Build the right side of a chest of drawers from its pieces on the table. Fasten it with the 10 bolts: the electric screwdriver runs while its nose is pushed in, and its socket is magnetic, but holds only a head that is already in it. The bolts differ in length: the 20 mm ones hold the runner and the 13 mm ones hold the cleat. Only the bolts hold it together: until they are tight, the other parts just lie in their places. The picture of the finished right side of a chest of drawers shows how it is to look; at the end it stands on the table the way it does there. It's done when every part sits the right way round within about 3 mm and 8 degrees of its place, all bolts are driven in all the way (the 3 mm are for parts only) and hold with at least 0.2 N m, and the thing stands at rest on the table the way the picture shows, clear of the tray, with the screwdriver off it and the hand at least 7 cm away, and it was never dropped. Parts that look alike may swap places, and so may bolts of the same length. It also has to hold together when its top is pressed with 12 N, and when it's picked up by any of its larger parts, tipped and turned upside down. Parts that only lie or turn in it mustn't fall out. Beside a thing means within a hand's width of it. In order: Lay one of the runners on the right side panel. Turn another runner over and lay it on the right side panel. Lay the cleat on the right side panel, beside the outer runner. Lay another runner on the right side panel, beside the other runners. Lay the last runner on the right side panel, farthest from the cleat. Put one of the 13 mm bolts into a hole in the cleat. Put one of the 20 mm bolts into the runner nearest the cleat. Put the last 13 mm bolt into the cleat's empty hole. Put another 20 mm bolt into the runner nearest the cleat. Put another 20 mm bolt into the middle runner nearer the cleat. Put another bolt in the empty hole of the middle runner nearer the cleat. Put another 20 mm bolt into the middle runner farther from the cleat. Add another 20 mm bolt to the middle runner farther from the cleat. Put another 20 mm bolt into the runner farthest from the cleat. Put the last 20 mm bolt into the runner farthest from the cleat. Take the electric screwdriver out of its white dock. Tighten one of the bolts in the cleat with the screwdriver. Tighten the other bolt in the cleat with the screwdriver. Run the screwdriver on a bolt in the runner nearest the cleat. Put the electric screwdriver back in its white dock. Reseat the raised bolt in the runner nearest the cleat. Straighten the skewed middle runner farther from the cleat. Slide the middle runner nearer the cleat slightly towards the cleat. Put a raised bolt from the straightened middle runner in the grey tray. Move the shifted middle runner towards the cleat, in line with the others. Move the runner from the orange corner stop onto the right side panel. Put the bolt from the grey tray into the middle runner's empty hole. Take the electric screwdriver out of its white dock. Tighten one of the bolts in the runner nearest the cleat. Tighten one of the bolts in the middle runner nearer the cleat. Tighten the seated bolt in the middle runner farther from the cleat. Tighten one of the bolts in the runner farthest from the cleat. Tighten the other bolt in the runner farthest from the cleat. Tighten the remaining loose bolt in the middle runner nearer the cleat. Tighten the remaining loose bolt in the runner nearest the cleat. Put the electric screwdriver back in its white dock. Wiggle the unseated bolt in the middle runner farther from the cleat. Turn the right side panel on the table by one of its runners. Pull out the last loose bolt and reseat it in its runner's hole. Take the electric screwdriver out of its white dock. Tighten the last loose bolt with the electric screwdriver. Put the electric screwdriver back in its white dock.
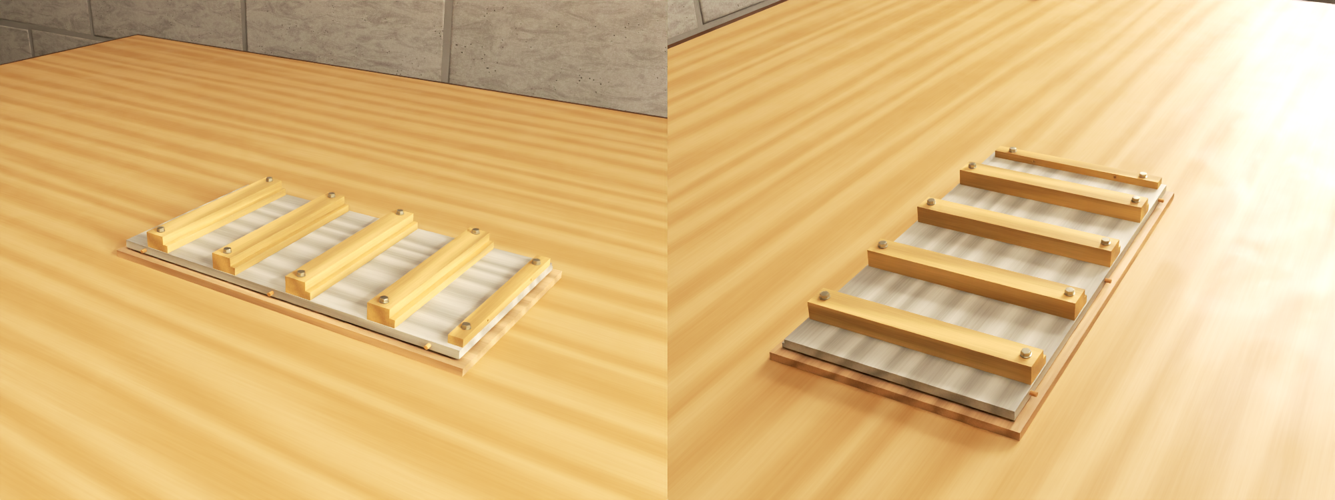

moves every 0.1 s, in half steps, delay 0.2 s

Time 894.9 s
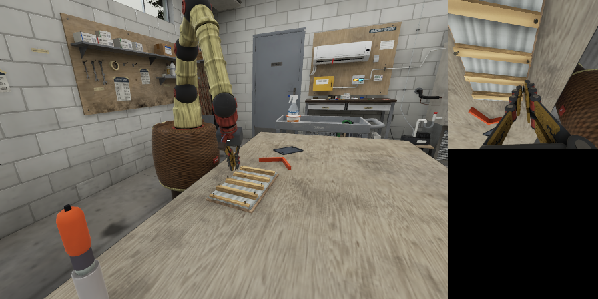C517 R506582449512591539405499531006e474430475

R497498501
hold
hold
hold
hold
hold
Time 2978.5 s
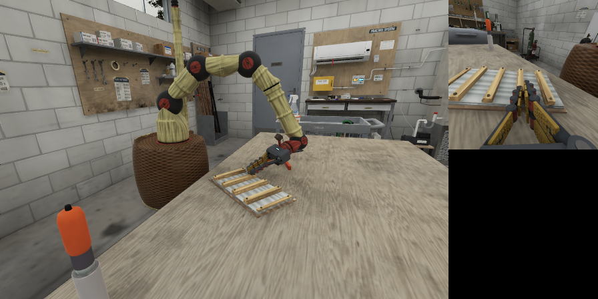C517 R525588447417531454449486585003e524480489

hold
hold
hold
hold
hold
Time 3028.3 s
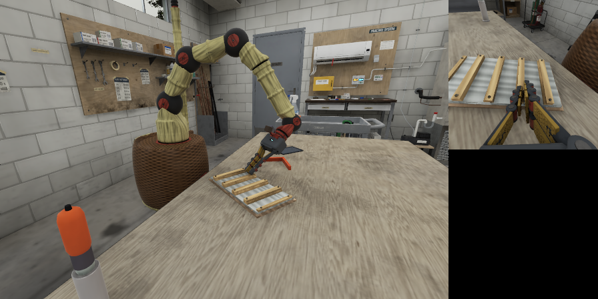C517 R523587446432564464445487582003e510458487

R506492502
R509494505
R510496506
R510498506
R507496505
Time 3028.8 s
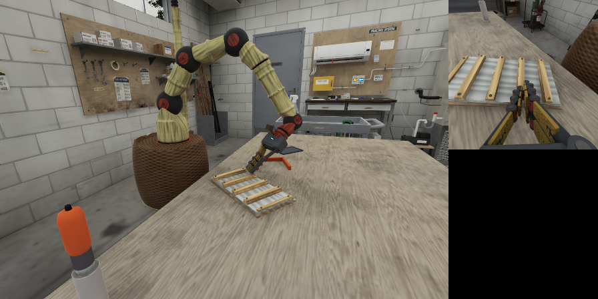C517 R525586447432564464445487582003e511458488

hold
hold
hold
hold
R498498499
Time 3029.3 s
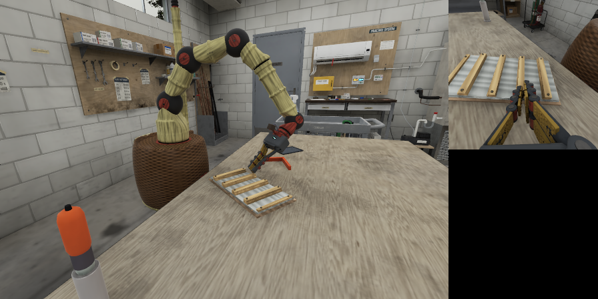C517 R527585448432564464444488582003e511458488

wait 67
R500496500
R503498503501500498500
R506498507502500494500
R512496509503500493500
R515496512506502490500
R518498513508502486500
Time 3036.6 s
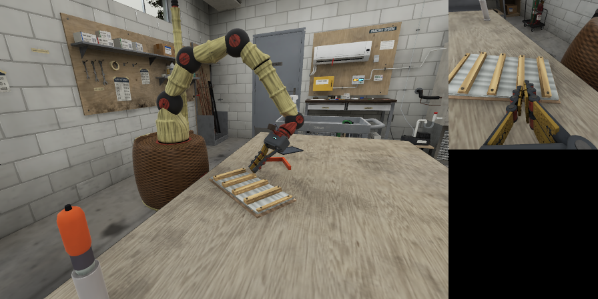C517 R528586449433565464444488582003e511458488

R518500513509502482500
R518500513511502476500
R517502513514504475500
R517504511514504473500
R515506510515504472500
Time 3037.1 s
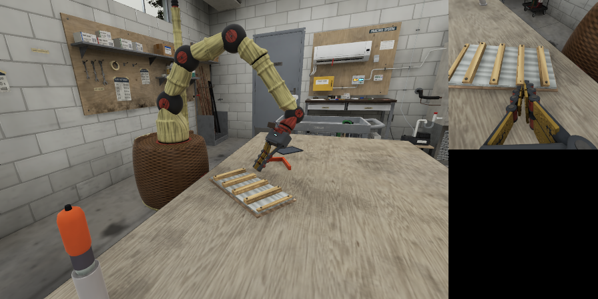C517 R533586452443576470444490582003e507453489

R514506509513502471500
R514508509513502471500
R512510509514504473500
R512508507514504473500
R510506506515504472500
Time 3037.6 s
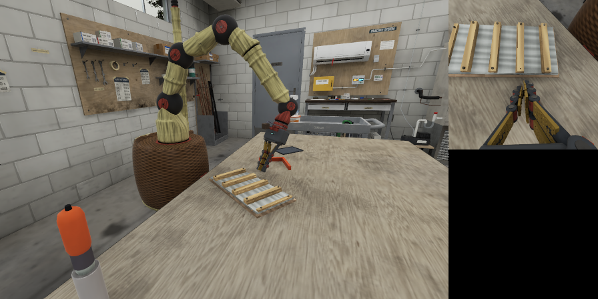C517 R538589455463591481444494583003e499446487

R506506507515504472500
R505506504513504471500
R505508504513502473500
R501508503511502476500
R502506501509502482500
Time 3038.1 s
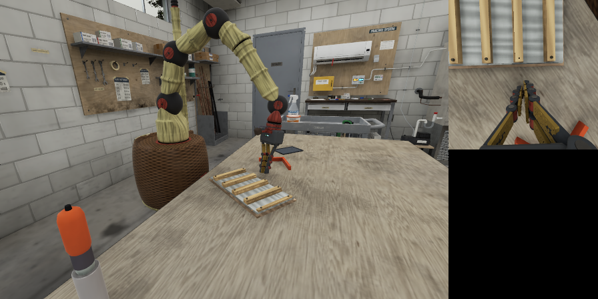C517 R541592457487599494446498584003e490440484

R501504498506502490500
R500502500
R497500501501500498500
hold
R496498499
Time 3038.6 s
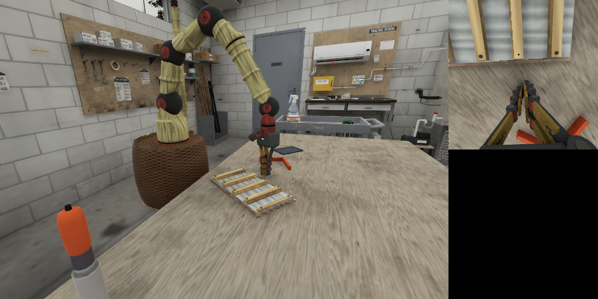C517 R542594457500600501447499585003e486439482

hold
hold
hold
hold
hold
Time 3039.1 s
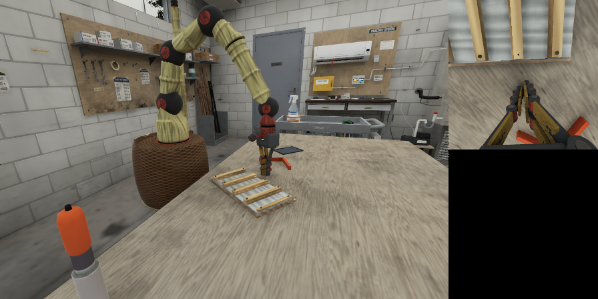C517 R542594457501600501447499585003e486439482

hold
hold
hold
hold
hold
hold
hold
R498496499500500500514
R498496499500500500503
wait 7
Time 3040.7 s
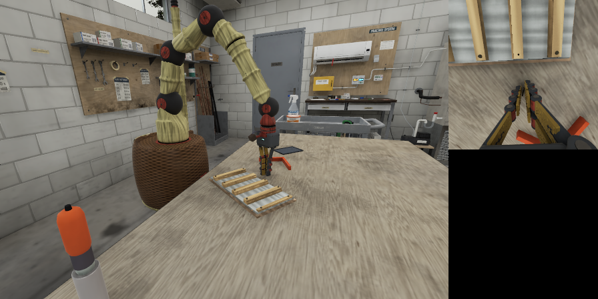C517 R542594457500600501447499585008e486439482

hold
R498498499500500500506
hold
R497496501500500500512
R497490501
R498484499501500498519
R498474499
R498466499500500500512
R498462499
R498462499
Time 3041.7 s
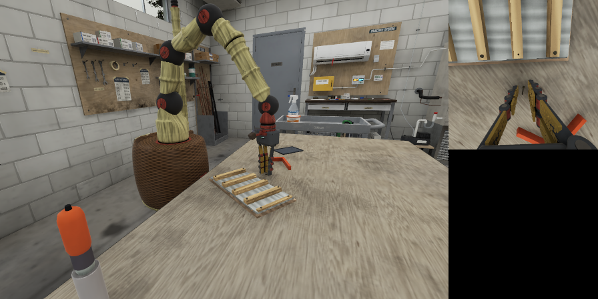C517 R542591457501600501447499585028e484438482

R498468499
R496478499
R496488499
hold
R498496499
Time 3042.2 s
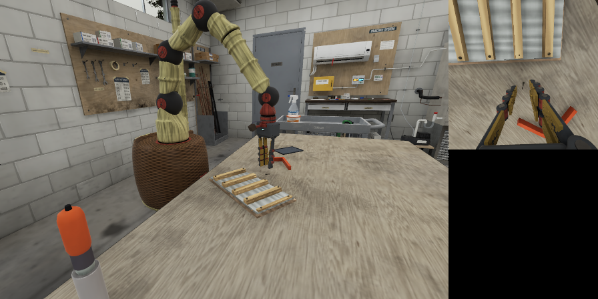C517 R542583457501600501447500585031e480434484

hold
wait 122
R498496499500504500487
R498496499500512500500
R498496499500524500481
R498496499500540500500
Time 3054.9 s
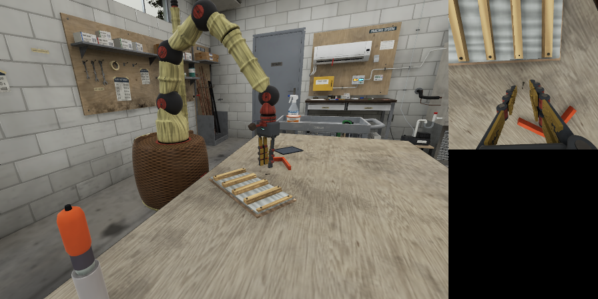C517 R542583457501600501448499585030e480433484

R498496499500556500500
R498496499500572500500
R498496499500582500500
R500496500501588498500
R500496500501592498500
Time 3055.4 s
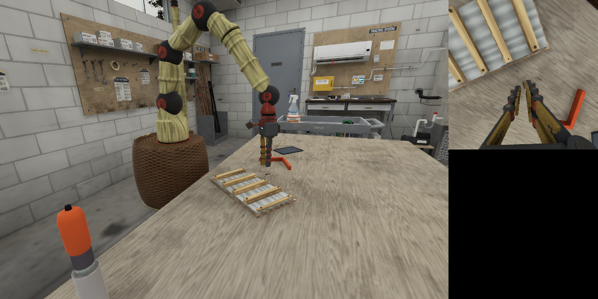C517 R542583457501600501488499599011e480433485

R497498501500594500500
R497498501500594500500
R498498499500594500500
R498496499500594500500
R498496499500594500500
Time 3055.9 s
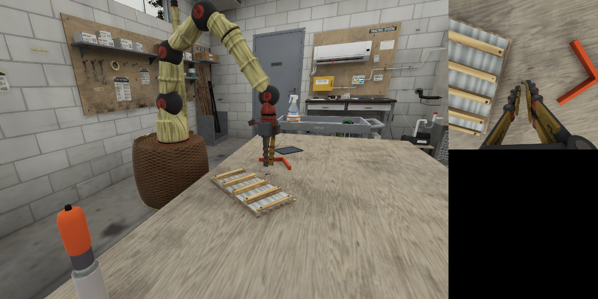C517 R542583458501600500566499575011e480433485

R500496500500594500500
R500496500500594500500
R498498499501594498500
R498498499501594498500
R497496501500594500500
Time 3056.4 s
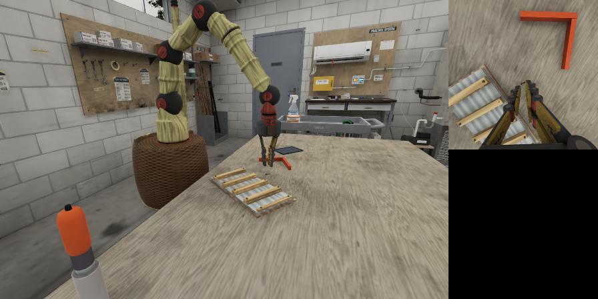C517 R543583458500600499599499489012e480433485

R497496501500594500500
R500500500500588500500
R498508499500578500500
R498516499500562500500
R499522502500542500500
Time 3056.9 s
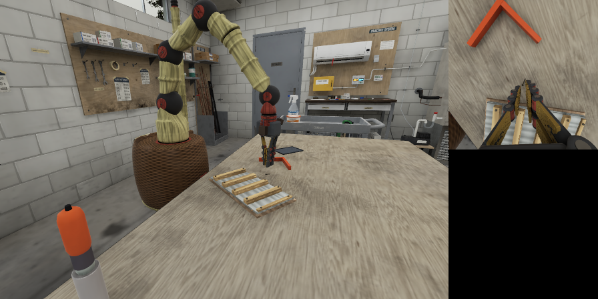C517 R543583458500600499558499419012e481434484

R499522502500524500500
R497518501
R498510499
hold
hold
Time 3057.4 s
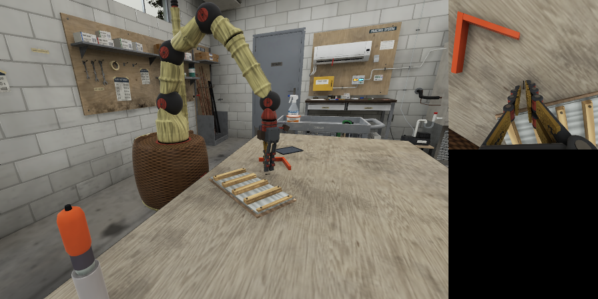C517 R543589458499600499533500406011e484437483

hold
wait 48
R498502499
R501508498
R501514498
R501518498
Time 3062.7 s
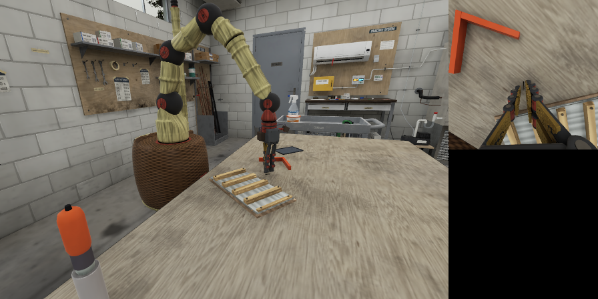C517 R544590458499600499534499406012e484437483

R500516500
R500508500
R497502501
hold
hold
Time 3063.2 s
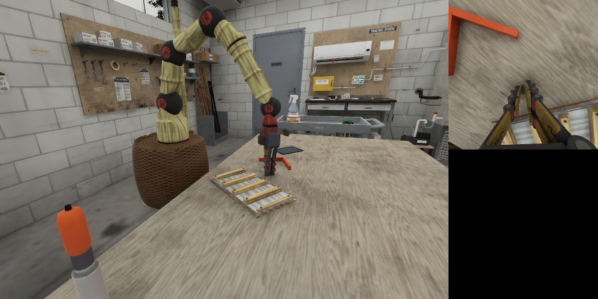C517 R544594458499600499534499406011e487440482

R498500499500500500494
hold
hold
hold
hold
hold
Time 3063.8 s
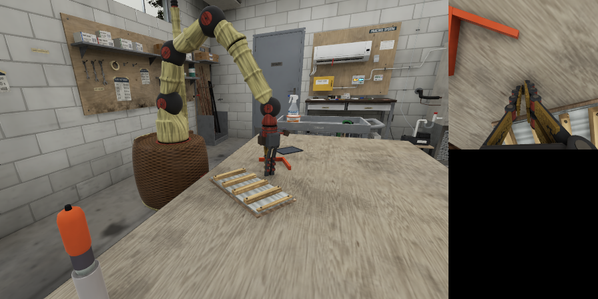C517 R544594458499600499534499406004e487440482

hold
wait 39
R498498499500500500505
hold
hold
hold
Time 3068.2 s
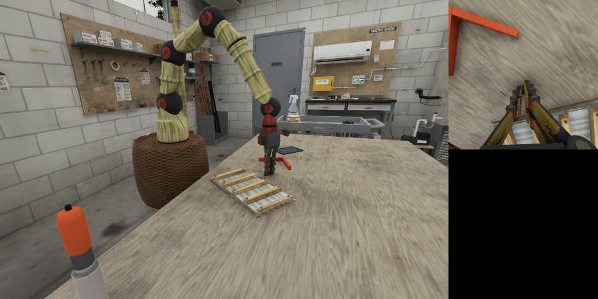C517 R544594458499600499534499406004e487440482

hold
hold
R498498499
R498496499
R498492499500500500503
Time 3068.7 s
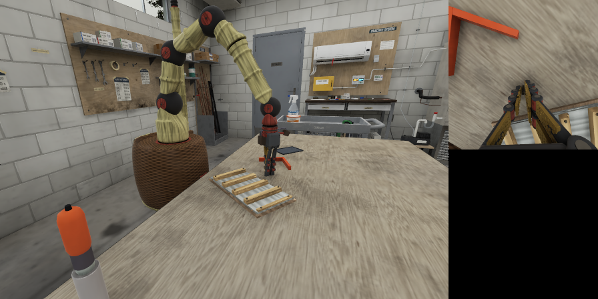C517 R544594458499600499534499406010e487440482

R498486499
R496482499
R496484499
R498486499
hold
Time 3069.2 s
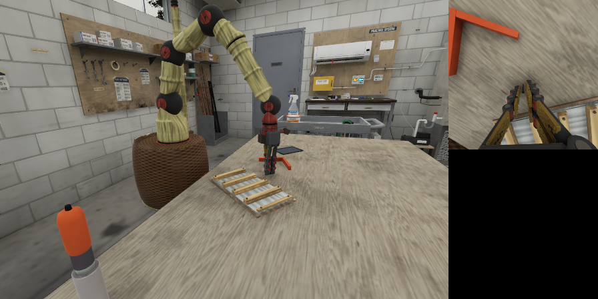C517 R544592458499600499534499406014e486438483

hold
hold
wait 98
R498498499501502498497
R494500498501504498507
R493504497500506500500
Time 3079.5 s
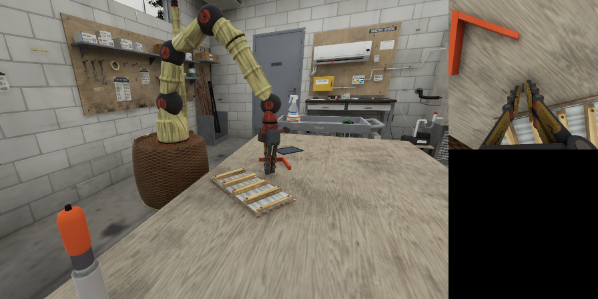C517 R544591458499600499534499406014e486438483

R492510499500506500500
R493514502500506500500
R494510500
R496504499
hold
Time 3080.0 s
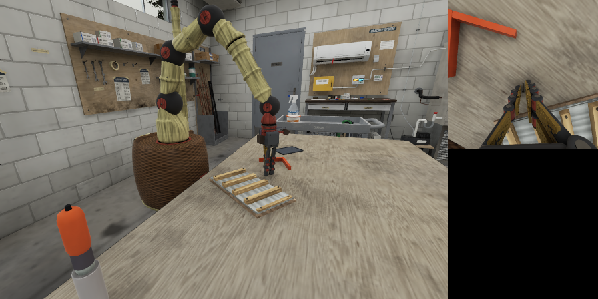C517 R543593458499600499529499404011e486439482

R498500499500500500496
hold
hold
hold
hold
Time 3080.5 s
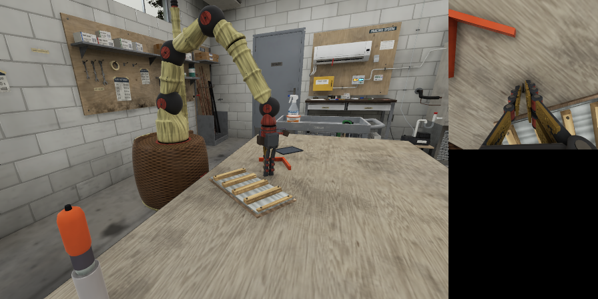C517 R543594458499600499529499404008e487440482

hold
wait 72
R498492499
R497484501
R505472504500496500500
R513464511500490500500
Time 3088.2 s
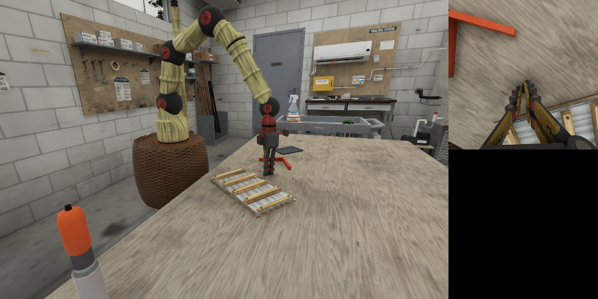C517 R543594458499600499529499404006e487439482

R526460521500478500500
R536460529500466500500
R542468535500450500500
R547478539500436500500
R549488540501424498500
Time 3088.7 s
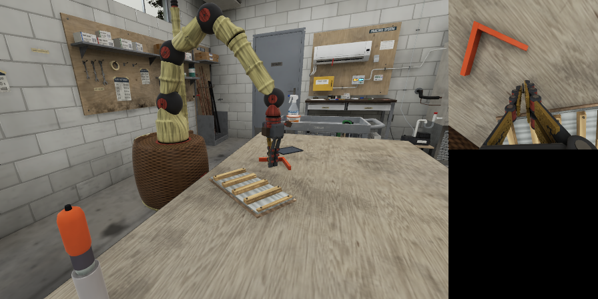C517 R550585463499600499547499412006e485436486

R546492541503418499500
R548496544502418501500
R549498545500426500500
R548506544501438498500
R541512537503454499500
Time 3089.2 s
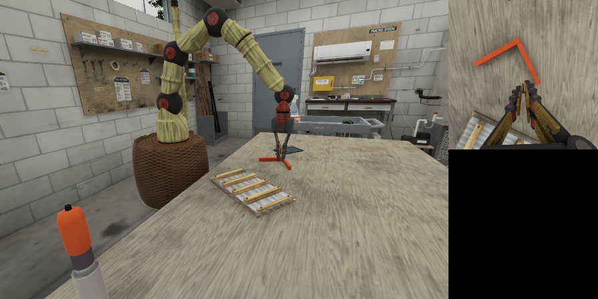C517 R563583475500600498593500464006e491438491

R531516527503470499500
R520518516501484498500
R507516509
R500510504
R498506499
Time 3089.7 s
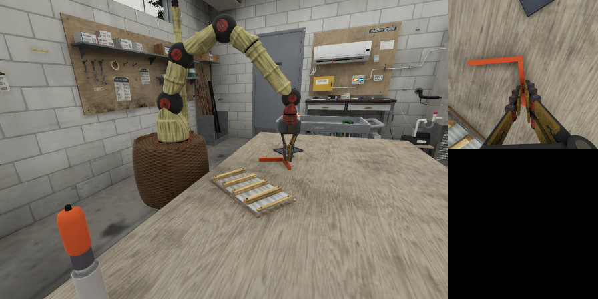C517 R572588483500600499600499495006e499443495

R496502499501500498505
R496500499
R496498499500500500500
hold
hold
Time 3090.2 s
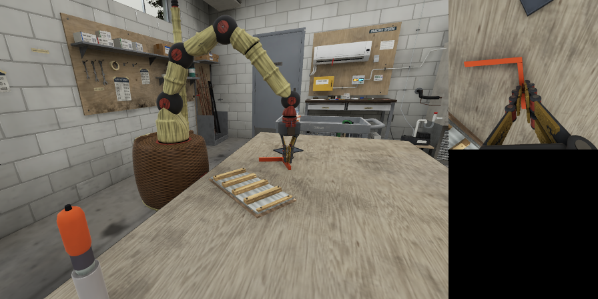C517 R572589483501600499600499495006e500444495

hold
hold
R498494499
R498490499504500500500
R497486497513498499500
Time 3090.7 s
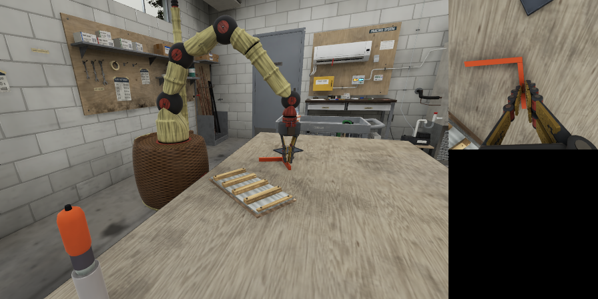C517 R572589483501600499600499495011e500444495

R496484494524498498500
R498484493539498498500
R501486492552496498500
R502490490563496498500
R502494490567496498500
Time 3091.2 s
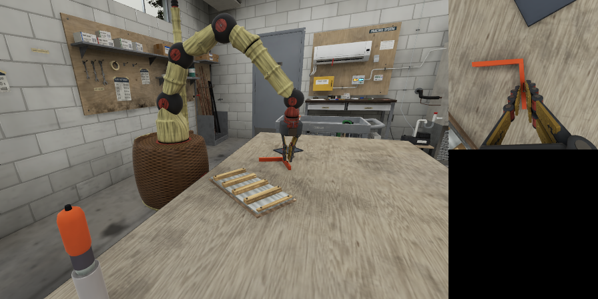C517 R572586482502598521600499497012e499444489

R501498492567498498500
R501498492567500498500
R499498491561500498500
R497500490552500498500
R496498494537502497500
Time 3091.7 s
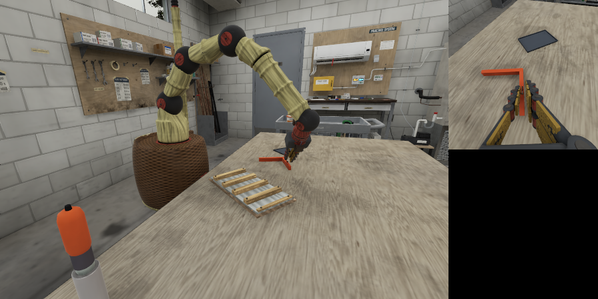C517 R573586480501567575600499499012e507465463

R496498499524502498500
hold
R497498501504500500500
hold
hold
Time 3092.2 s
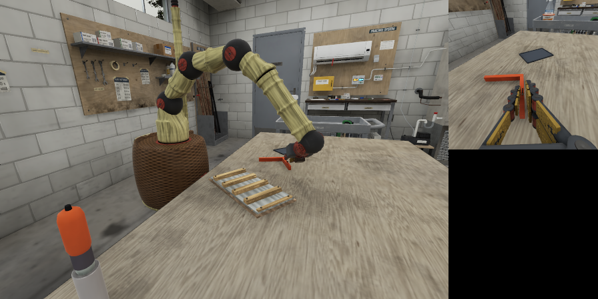C517 R573586479502551586600498498012e510474457

hold
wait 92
R497498503
R496502505500502500500
R496506505
R497508503
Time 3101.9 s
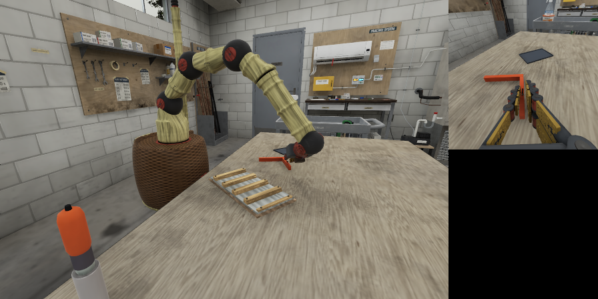C517 R573587479503551586600499497012e510475457

R497510501
R497508501
R498504499
R498500499
hold
